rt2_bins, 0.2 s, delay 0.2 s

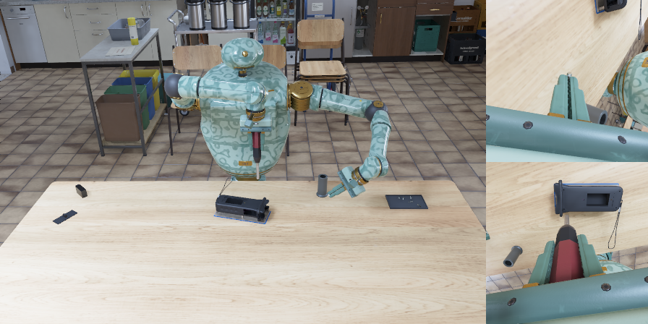R 423 64 302, -3 0 -100, -2 -100 0, 30. L 401 352 82, -19 -71 -68, -61 -46 65, 2. Base. Camera 1936 128 1078, -87 -7 -48, -6 100 -4

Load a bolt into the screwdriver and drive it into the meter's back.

0 129 140 120 128 128 128 255 133 90 126 92 92 105 255 128 128 128
